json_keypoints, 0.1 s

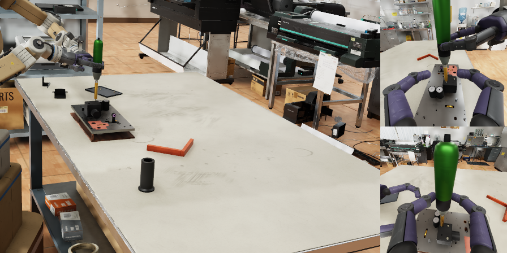R 505 -38 991, 82 51 -27, 53 -85 -1, 27, tips 0 -22 145, 0 22 146. L 479 19 953, 52 -83 -17, -85 -53 0, 47, tips 0 32 130, 0 -32 130. Base. Camera 833 -2004 1457, 2 94 -33, 100 1 8
{"right": {"points": [407.6, -99.5, 1024.3, 493.0, -18.5, 991.4, 517.8, -58.3, 991.1], "thumb": [0.0, -22.0, 145.3], "index": [0.0, 21.5, 145.9]}, "left": {"points": [416.2, 118.7, 973.9, 450.3, 0.7, 953.2, 507.5, 36.5, 953.3], "thumb": [0.0, 32.3, 130.0], "index": [0.0, -31.8, 130.4]}, "base": [0.0, 0.0, 0.000]}

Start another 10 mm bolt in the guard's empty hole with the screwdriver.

{"right": {"points": [407.5, -102.3, 1024.9, 496.5, -26.6, 993.0, 513.9, -54.0, 993.0], "thumb": [0.0, 5.1, 133.2], "index": [0.0, -17.8, 124.6]}, "left": {"points": [416.0, 118.8, 974.1, 450.2, 0.7, 953.4, 507.2, 36.4, 953.5], "thumb": [0.0, 32.2, 130.0], "index": [0.0, -32.1, 130.3]}}
